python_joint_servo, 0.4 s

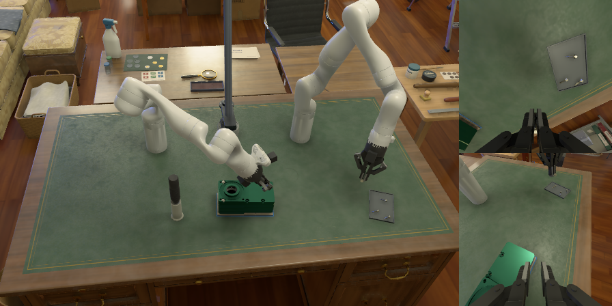R joints -3 54 -60 73 14 59 65, 509 67 219, -18 54 -82, 95 32 -1, 17. L joints -28 22 5 115 -29 41 -86, 452 466 154, 24 -19 -95, 64 77 1, 4. Camera 1457 -208 1349, -70 10 -71, 12 99 2
right.servo_j([-0.045, 0.942, -1.042, 1.281, 0.238, 1.034, 1.141])
right.gripper.move(0.017)
left.servo_j([-0.480, 0.383, 0.090, 2.003, -0.510, 0.718, -1.506])
left.gripper.move(0.004)

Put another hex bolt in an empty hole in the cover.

right.servo_j([0.143, 1.029, -1.027, 0.987, 0.266, 1.217, 1.186])
left.servo_j([-0.920, 0.334, -0.298, 2.151, -0.762, 0.765, -1.091])
left.gripper.move(0.000)
